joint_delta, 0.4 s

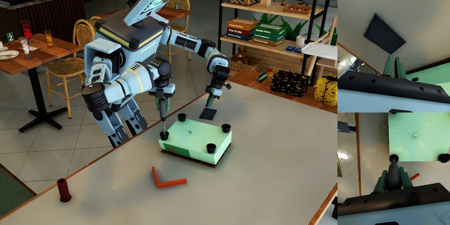R joints 103 67 -70 129 -86 101 -39, 379 -295 256, 0 1 -100, 98 17 0, 32. L joints 89 30 -80 90 -91 85 92, 458 98 80, -27 -21 -94, 57 -82 2, 8. Torso joints 443. Base. Camera 1046 -1544 1060, -39 77 -51, 90 44 -4

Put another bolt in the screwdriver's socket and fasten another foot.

R501500500500501501500468 L445532527478545403634501 B500500500
